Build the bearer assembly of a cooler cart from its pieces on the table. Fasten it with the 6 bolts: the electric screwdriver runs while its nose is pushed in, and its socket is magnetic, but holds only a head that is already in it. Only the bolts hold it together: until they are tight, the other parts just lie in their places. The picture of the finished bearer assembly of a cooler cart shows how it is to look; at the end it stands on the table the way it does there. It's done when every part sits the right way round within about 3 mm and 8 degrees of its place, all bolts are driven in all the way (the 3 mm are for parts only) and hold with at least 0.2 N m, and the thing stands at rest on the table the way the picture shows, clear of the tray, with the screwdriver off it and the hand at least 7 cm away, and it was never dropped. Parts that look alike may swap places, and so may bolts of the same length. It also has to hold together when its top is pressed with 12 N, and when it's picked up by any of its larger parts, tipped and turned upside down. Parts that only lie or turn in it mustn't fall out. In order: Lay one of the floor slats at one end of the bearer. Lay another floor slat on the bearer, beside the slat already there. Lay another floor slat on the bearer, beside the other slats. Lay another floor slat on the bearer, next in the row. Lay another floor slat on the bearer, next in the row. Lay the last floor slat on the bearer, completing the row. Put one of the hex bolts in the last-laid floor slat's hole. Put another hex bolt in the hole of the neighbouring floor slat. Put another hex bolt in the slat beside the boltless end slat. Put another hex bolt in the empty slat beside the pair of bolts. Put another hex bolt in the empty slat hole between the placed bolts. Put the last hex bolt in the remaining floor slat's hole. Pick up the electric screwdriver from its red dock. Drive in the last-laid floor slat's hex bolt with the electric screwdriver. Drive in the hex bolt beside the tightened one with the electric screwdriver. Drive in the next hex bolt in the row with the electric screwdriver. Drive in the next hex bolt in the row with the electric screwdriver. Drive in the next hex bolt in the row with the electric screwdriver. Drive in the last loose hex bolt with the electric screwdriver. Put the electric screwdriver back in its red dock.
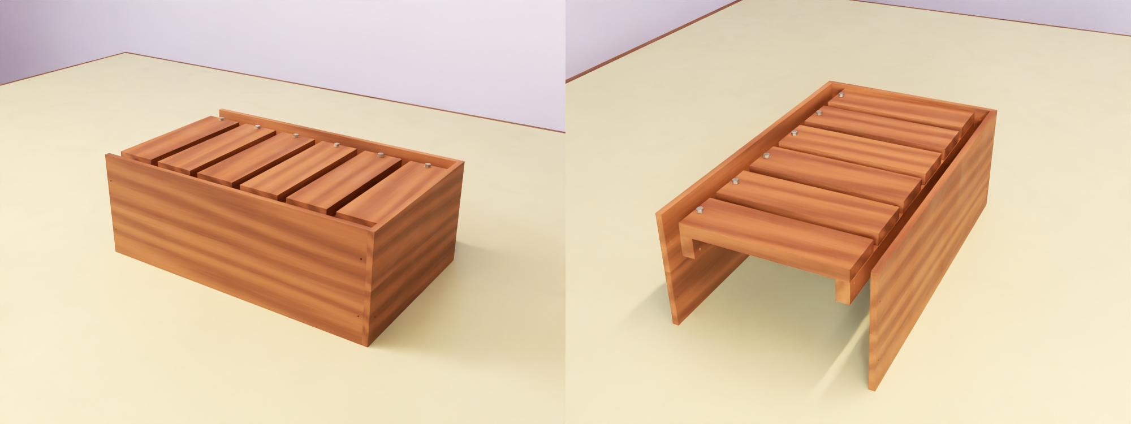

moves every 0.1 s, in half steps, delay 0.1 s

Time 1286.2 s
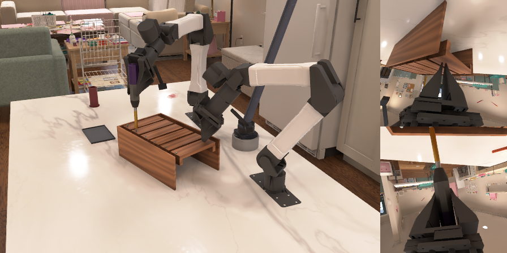C523 R451608569456552426586499449030 L509641550439579504486494401005

R492466496486500510500
R496478501492500507500
R496480501
R497480503
hold
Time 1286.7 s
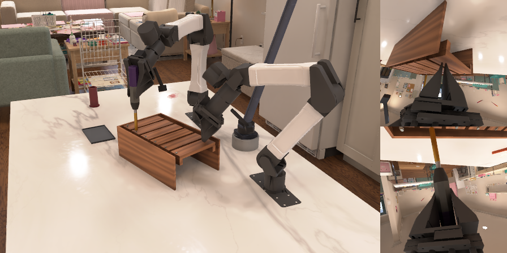C523 R451609569456551426586499449030 L509641550439579504486494401005

hold
hold
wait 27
R496486501497502503500
R502526512508504493500
R505566524522504483500
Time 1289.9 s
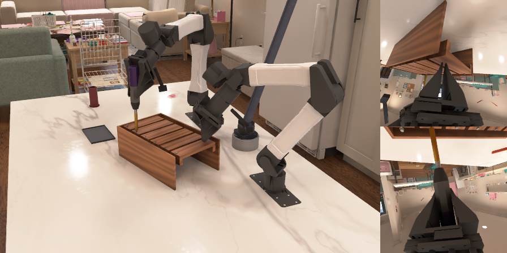C523 R451609570456551426586499448030 L509641550439579504486494401005

R514596533531504478500
R521614542538504474500
R524616543
R524616545538502474500
hold
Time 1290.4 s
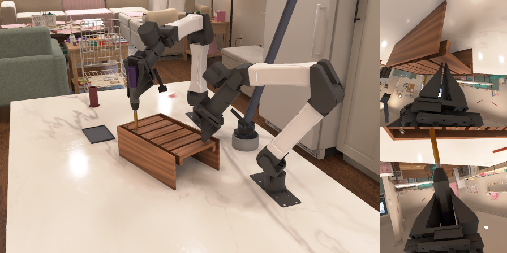C523 R451610569456552427585499448030 L509641550439579504486494401005

hold
hold
hold
R525612547
hold
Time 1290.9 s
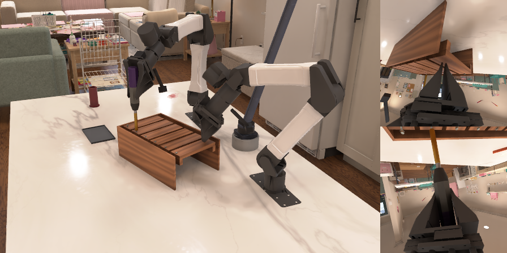C523 R451610570456552427585499448030 L509641550439579504486494401005

hold
hold
hold
hold
hold
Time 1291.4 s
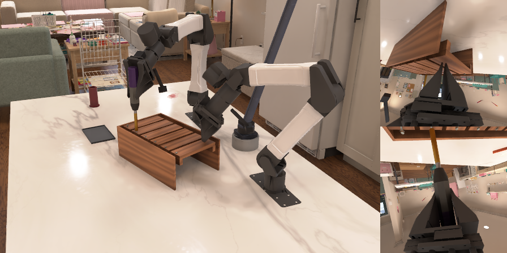C523 R451610570456552427585499448030 L509641550439579504486494401005

hold
R525612547537502476500
hold
hold
hold
